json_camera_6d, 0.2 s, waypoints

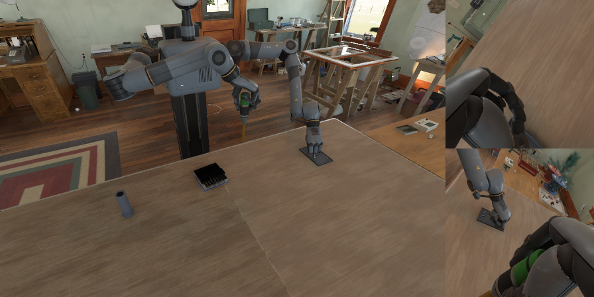R 89 -160 829, 3 78 62, 100 -8 6, 26, tips 16 18 123, 25 60 125, 6 61 124, -14 42 56. L 437 28 1088, 12 83 54, 4 -55 84, 0, tips 17 -39 107, 24 -51 109, 6 -44 69, -13 -42 61. Base. Camera 722, -2 -80 -60
{"right": {"position": [0.089, -0.160, 0.829], "rotation": [-0.093, -0.615, 0.783, 0.995, -0.079, 0.055], "gripper": 0.026, "thumb": [0.016, 0.018, 0.123], "index": [0.025, 0.060, 0.125], "middle": [0.006, 0.061, 0.124], "ring": [-0.014, 0.042, 0.056]}, "left": {"position": [0.437, 0.028, 1.088], "rotation": [-0.992, 0.080, 0.098, 0.039, -0.546, 0.837], "gripper": 0.000, "thumb": [0.017, -0.039, 0.107], "index": [0.024, -0.051, 0.109], "middle": [0.006, -0.044, 0.069], "ring": [-0.013, -0.042, 0.061]}, "base": [0.000, 0.000, 0.000]}

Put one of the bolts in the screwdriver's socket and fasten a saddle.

{"right": {"position": [0.088, -0.163, 0.829], "rotation": [-0.127, -0.613, 0.780, 0.992, -0.099, 0.083], "gripper": 0.012, "thumb": [0.018, 0.047, 0.116], "index": [0.024, 0.048, 0.121], "middle": [0.006, 0.045, 0.116], "ring": [-0.013, 0.042, 0.056]}, "left": {"position": [0.423, 0.024, 1.089], "rotation": [-0.988, 0.105, 0.114, 0.043, -0.527, 0.849], "gripper": 0.000, "thumb": [0.018, -0.042, 0.106], "index": [0.024, -0.048, 0.107], "middle": [0.006, -0.044, 0.069], "ring": [-0.013, -0.042, 0.060]}, "base": [0.000, 0.000, 0.000]}
